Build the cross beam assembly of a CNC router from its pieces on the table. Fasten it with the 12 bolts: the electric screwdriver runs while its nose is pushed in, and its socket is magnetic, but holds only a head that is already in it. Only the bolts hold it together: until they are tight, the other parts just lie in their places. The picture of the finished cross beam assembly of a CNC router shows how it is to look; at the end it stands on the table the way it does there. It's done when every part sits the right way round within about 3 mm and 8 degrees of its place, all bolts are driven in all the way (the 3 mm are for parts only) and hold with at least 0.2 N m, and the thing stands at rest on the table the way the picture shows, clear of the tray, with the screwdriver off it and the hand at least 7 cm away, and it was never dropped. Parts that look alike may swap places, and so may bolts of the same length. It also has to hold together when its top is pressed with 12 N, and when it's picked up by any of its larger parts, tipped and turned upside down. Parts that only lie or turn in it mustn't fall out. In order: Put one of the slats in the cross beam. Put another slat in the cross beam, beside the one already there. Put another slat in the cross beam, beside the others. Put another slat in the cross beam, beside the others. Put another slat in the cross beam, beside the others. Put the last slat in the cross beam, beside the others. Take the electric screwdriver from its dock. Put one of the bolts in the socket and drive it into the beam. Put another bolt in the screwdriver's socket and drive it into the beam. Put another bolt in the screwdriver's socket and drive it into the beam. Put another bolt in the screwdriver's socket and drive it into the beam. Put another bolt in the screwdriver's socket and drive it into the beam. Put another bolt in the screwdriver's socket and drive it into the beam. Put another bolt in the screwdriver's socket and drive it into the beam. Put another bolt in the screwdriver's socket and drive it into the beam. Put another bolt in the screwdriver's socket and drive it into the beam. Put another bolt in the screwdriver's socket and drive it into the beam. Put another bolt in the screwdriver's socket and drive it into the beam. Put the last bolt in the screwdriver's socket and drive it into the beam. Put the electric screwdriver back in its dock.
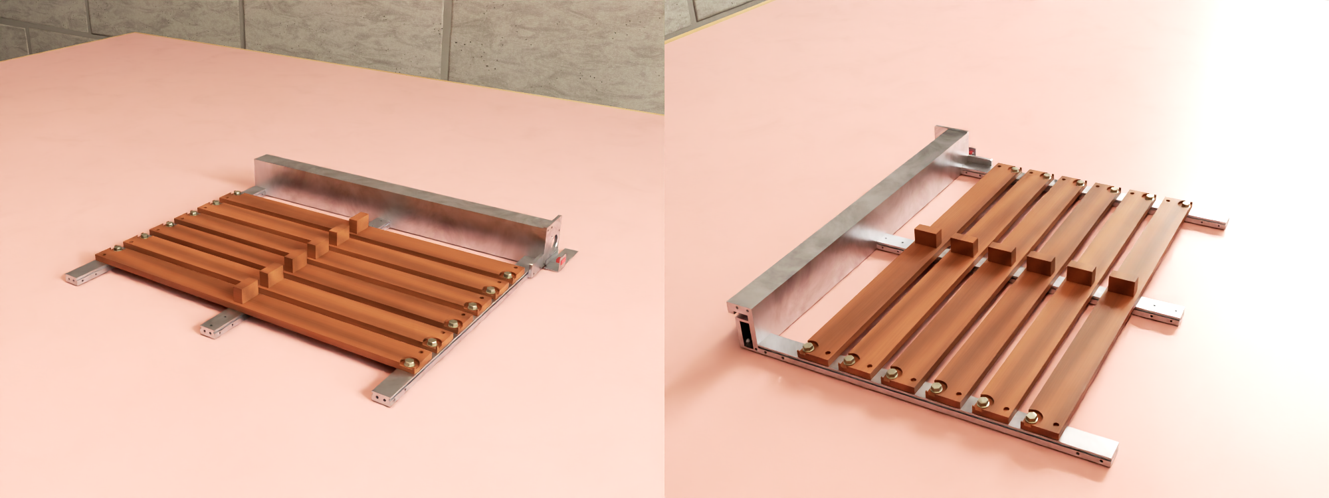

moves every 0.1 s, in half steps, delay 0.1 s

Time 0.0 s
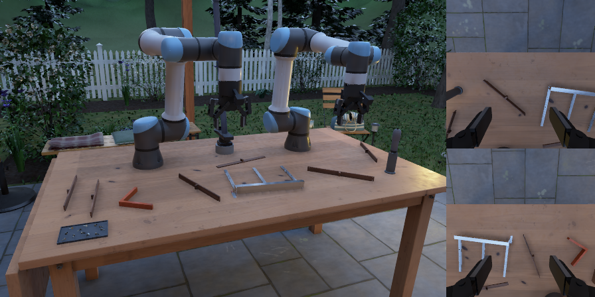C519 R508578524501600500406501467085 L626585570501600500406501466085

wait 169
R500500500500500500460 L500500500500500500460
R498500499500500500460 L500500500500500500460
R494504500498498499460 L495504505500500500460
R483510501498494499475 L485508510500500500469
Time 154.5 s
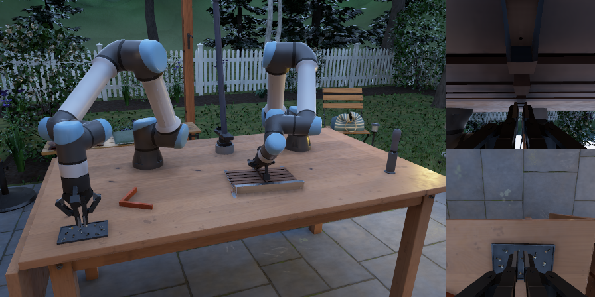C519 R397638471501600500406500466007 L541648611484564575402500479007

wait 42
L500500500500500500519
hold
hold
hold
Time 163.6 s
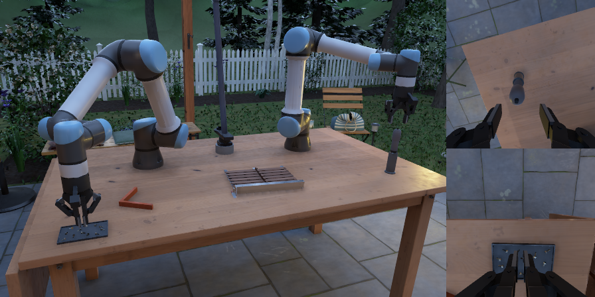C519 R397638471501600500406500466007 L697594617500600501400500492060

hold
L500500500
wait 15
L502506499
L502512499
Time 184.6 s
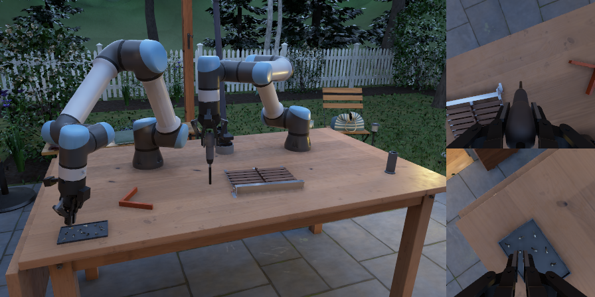C519 R384641477479598508537500593007 L490597540501600500400501500034

R483502510506596508500
R485502510509594507500
R487506511509588505500
R488510507508576502500
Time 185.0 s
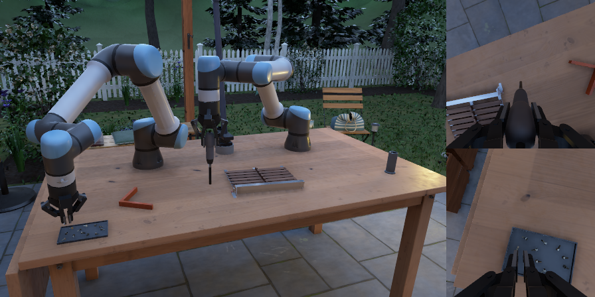C519 R380641480487596526589499546007 L490597540501600500400501500034

R490512505506562502500
R493514502504542501500
R495512503502522499500
R498508501502510499500
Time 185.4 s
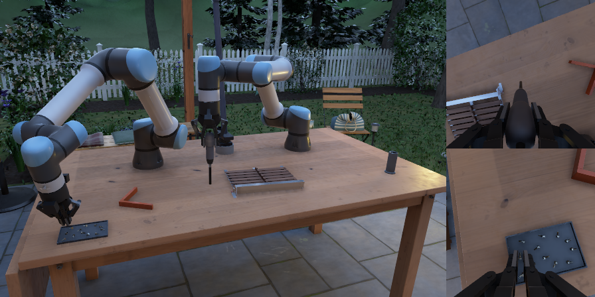C519 R378644481498594533600500508007 L490597540501600500400501500034

hold
hold
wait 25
R500504500
R500508500
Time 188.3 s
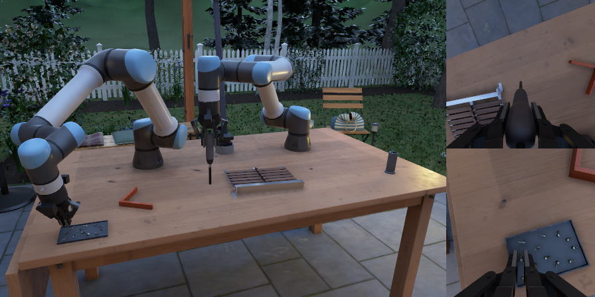C519 R378645481499594534600499505007 L490597540501600500400501500034

R500510500500498500500
R500508500
R502510501
R500510500
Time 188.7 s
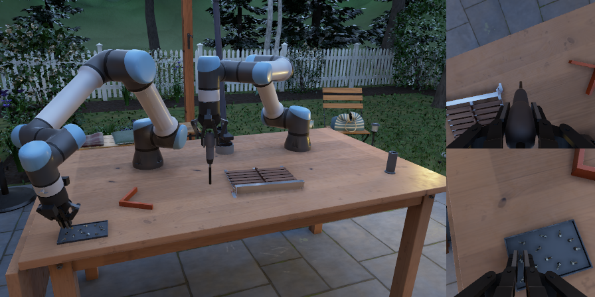C519 R378646481499594534600499506007 L490597540501600500400501500034

R500510500
R500510500
R500510500500498500500
R501506498
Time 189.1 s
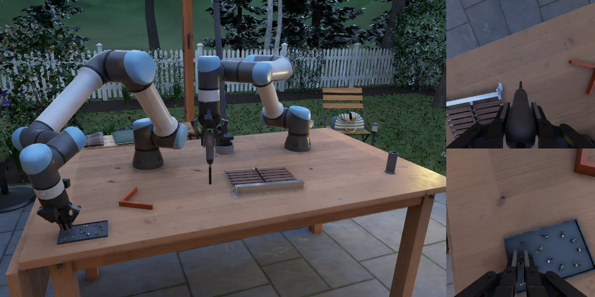C519 R378649481499594534600499506007 L490597540501600500400501500034

R501504498
R500504500
R499504502
R499506502
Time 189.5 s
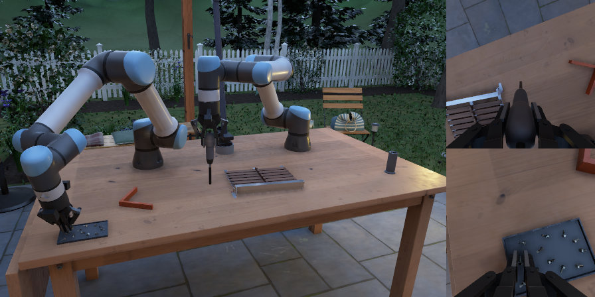C519 R378650481499594534600499507007 L490597540501600500400501500034

R500506500
hold
R500500500
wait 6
R500502500
R500504500
hold
R500504500500500500492
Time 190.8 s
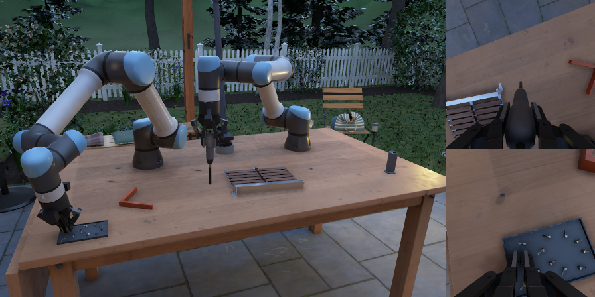C519 R378651481499594534600499507007 L490597540501600500400501500034

hold
hold
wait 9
R500502500
R500494500
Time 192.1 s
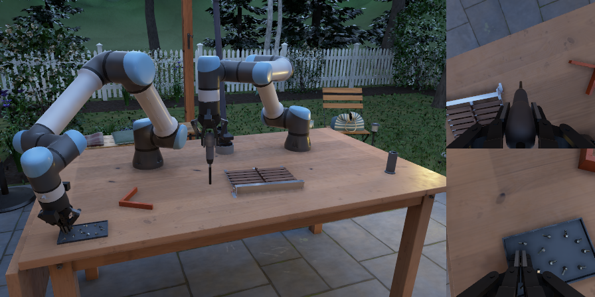C519 R378651481498594534600499507001 L490597540501600500400501500034

R500486500
R500476500
R500474500
R500478500
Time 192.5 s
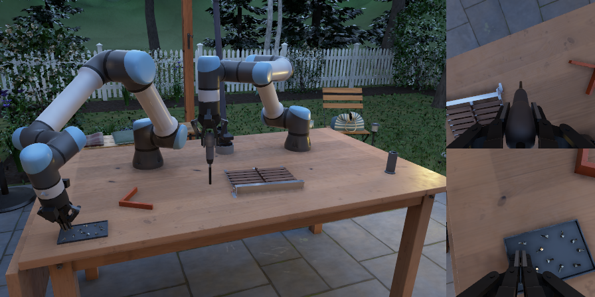C519 R378647481498594534600499507001 L490597540501600500400501500034

R500488500
hold
hold
hold
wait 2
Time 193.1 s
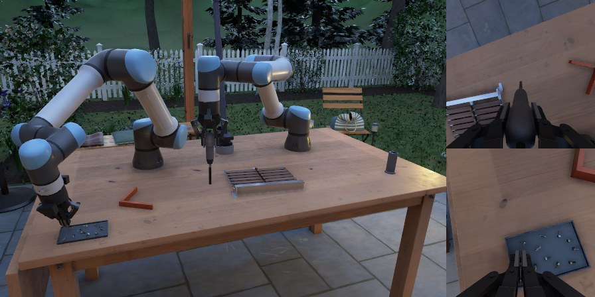C519 R378645481499594534600499507001 L490597540501600500400501500034

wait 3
L498498499
R502498501498498499500 L494498500
R507494504498496499500 L485498502
R516490511494488500500 L478498504
R527490520488476499500 L472500504
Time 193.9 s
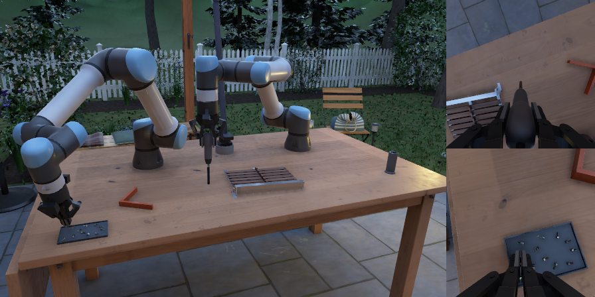C519 R379644482498595533600499509001 L488597541501600500400501500034

R543490531480460496500 L470504504
R561492542475446493500 L476504504
R574496548472436488500 L485502502498500499500
R579500550471432483500
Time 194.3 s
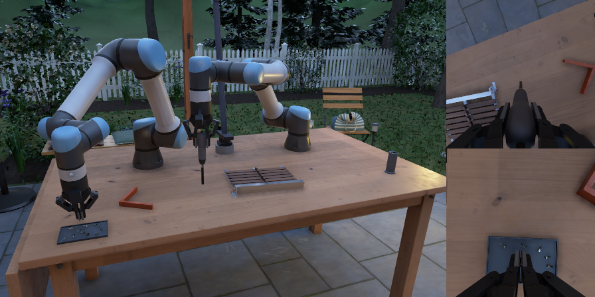C519 R390643489494599516591499542001 L483598541501600499400501500034

R581502550471430477500
R582500548474428474500
R582500547479426471500 L500498500
R583502545484428468500
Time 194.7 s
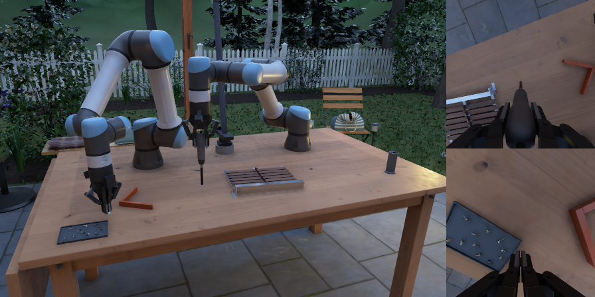C519 R408643500507600495556500583001 L482598541501600499400501500034

R585502545489428466500
R589502546494428463500
R589502544498428462500
R591504545503426461500
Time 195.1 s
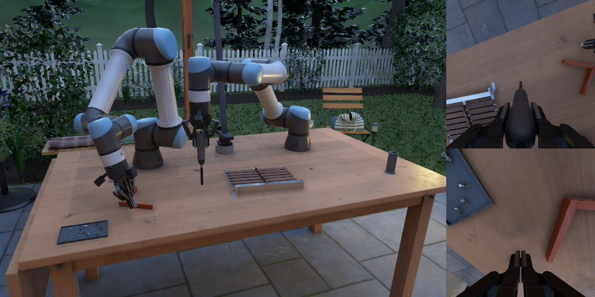C519 R427643510533594498505501600001 L482598541501600499400501500034

R593504545509426463500
R593504545514426465500
R595504546520428466500
R597504547523428469500
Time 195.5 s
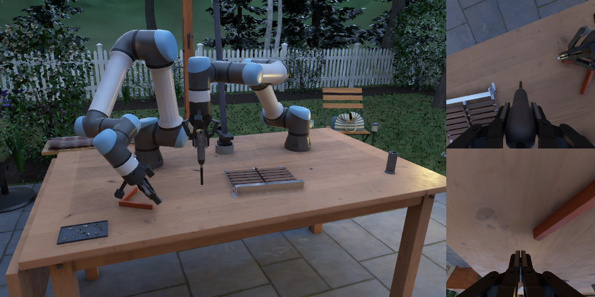C519 R447644519550583526452501588001 L482598541501600499400501500034

R598504549527428472500
R600504551530428475500
R596504548530432482500
R585502545529438487500
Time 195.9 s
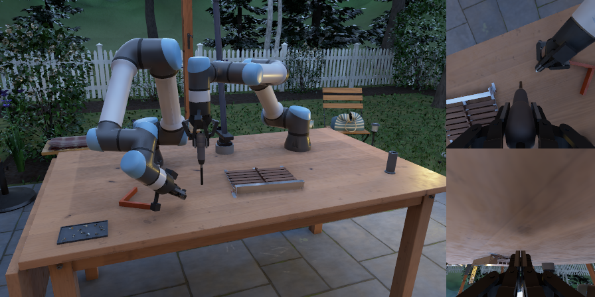C519 R468645530539566564414501552001 L482598541501600499400501500034

R567500536526450491500
R546500521520466495500
R528500512513480498500
R513500504506492500500
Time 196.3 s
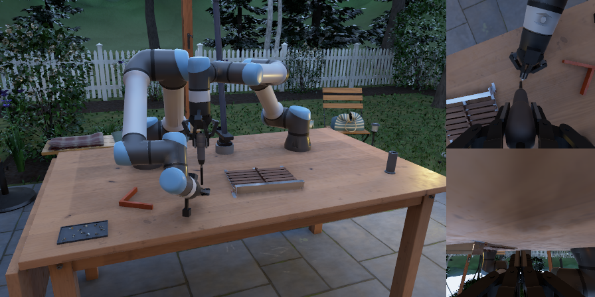C519 R481645537518553583402501521001 L482598541501600499400501500034

R504498499504498501500
hold
hold
R500500500
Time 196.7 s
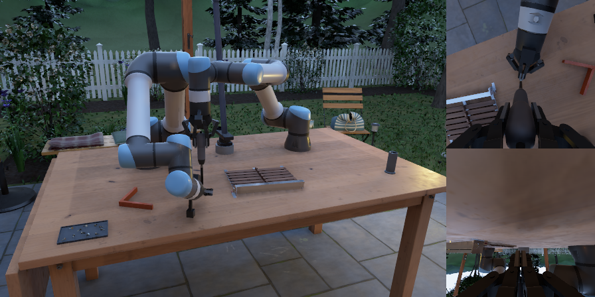C519 R482645537517551584402500519001 L482598541501600499400501500034

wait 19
L500500500
L501504498
L502506499
L502506499
L502504499
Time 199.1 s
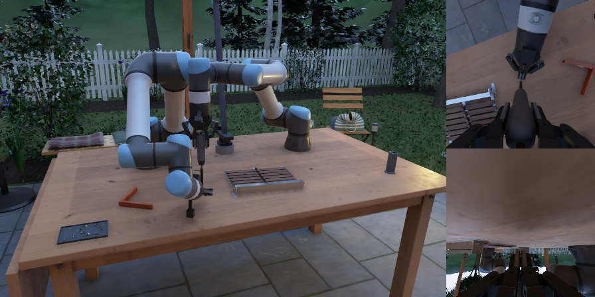C519 R482645537517551584402500519001 L482599541501600499400501500034

L501506498
L501506498
L500506500
L500504500
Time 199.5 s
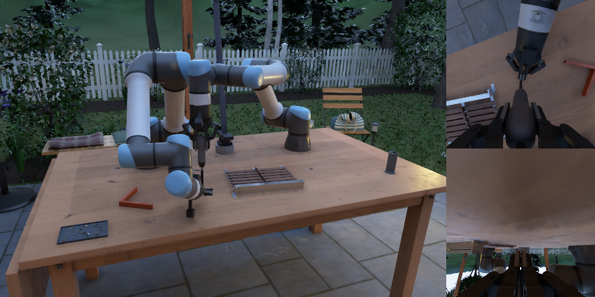C519 R482645537517551584402500519001 L482601541501600499400501500034

hold
L500500500
L500500500
L500502500
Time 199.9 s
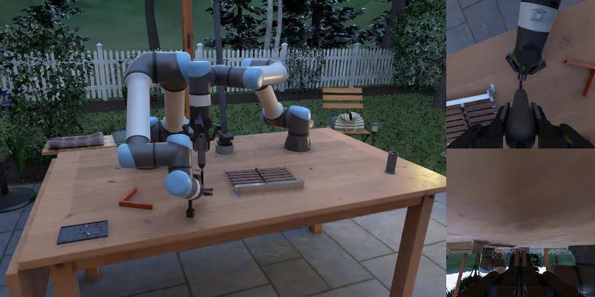C519 R482645537517551584402500519001 L482602541501600499400501500034

hold
L500500500
L500498500
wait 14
L498500499
L496500499
L499500498
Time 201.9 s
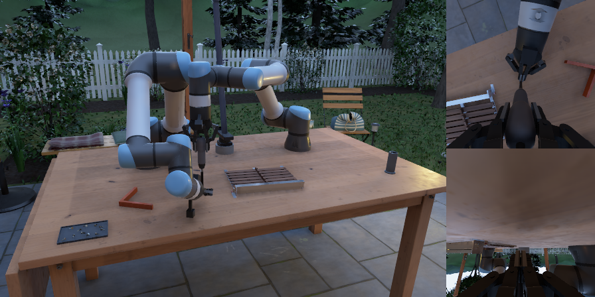C519 R482645537517551584402500519001 L482602541501600499400501500034

hold
L504498499
L503498503
L501498504
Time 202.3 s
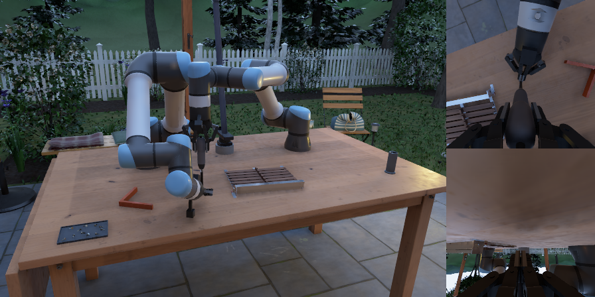C519 R482645537517551584402500519001 L482602541501600499400501500034

L497498503
L496498499501500498500
L497500497
L501500498
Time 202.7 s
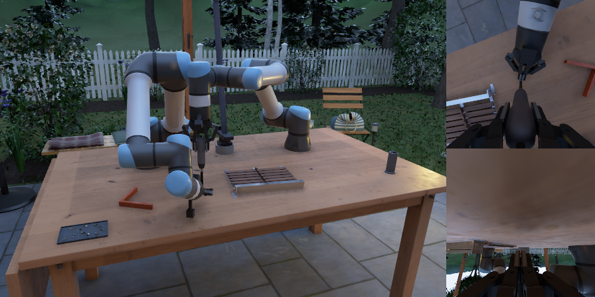C519 R482645537517551584402500519001 L482602541502600499400502500034

L502500499500496500500
L502498499500480500500
L500500500500462500500
L500500500500452500500
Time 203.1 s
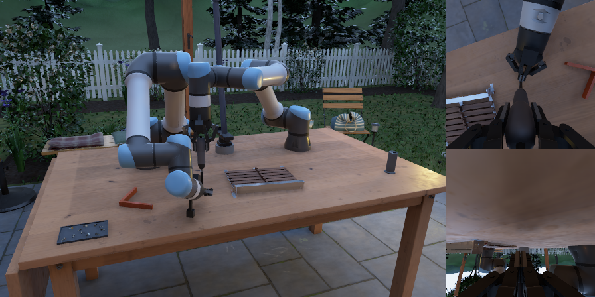C519 R482645537517551584402500519001 L482602541501600499400501494034

L499500502500448500500
L500498500500446500500
L500498500500456500500
L500498500500494500500
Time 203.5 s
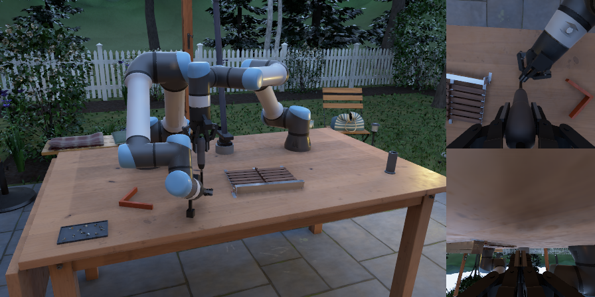C519 R482645537517551584402500519001 L482602541502600499410501456034

L499498502500530500500
L499498502500546500500
L500498500500552500500
L502498501502554501500
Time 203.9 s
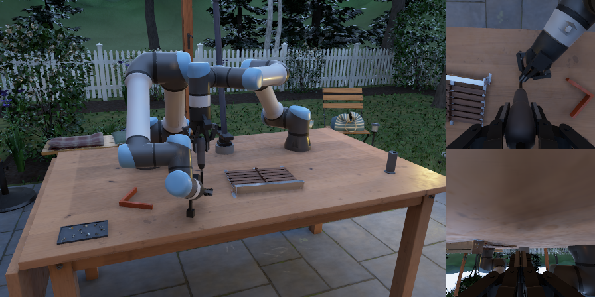C519 R482645537517551584402500519001 L482602541502600499406501467034

L502498501502552501500
L500498500500554500500
L500500500501552498500
L500500500501552498500
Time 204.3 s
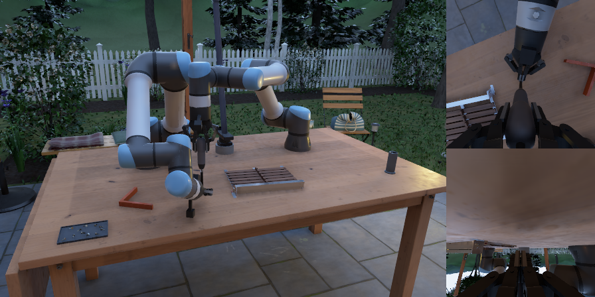C519 R482645537517551584402500519001 L482602541501600499400501507034

L500500500500552500500
L500498500500550500500
L500498500500538500500
L500498500500500500500
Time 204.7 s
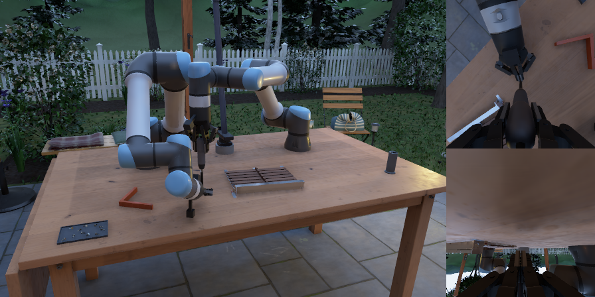C519 R482645537517551584402500519001 L482602541501600499411501545034

L500498500500464500500
L500498500500448500500
L500498500500446500500
L500500500500446500500
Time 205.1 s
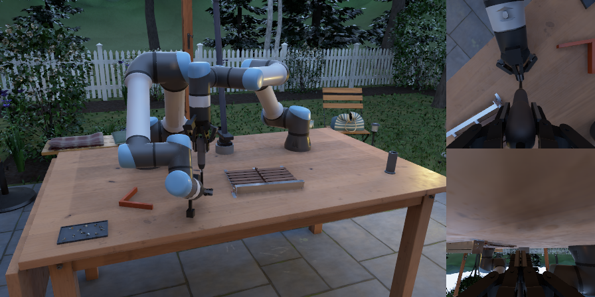C519 R482645537517551584402500519001 L482602541501600499405501530034

L500500500500452500500
hold
L500500500500498500500
hold
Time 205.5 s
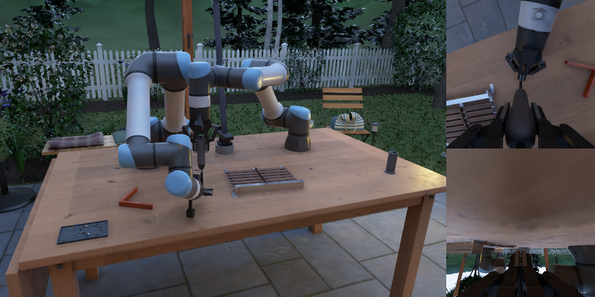C519 R482645537516551584402500519001 L482603541501600499400501498034

hold
hold
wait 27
R500498500500500500514
R500500500500500500505
